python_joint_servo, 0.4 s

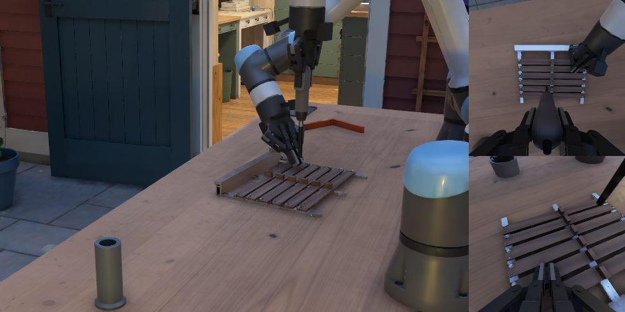R joints 16 27 106 102 63 39, 432 -57 45, -56 33 -76, 50 86 0, 6. L joints 32 -2 105 103 91 24, 386 57 259, 1 2 -100, -14 -99 -2, 34. Camera 13 1418 513, 35 -89 -29, -93 -37 1
right.servo_j([0.281, 0.463, 1.851, 1.785, 1.092, 0.674])
right.gripper.move(0.006)
left.servo_j([0.566, -0.029, 1.828, 1.797, 1.581, 0.424])
left.gripper.move(0.034)

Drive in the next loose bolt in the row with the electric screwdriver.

right.gripper.move(0.008)
left.servo_j([0.747, 0.102, 1.725, 1.826, 1.571, 0.603])
left.gripper.move(0.024)
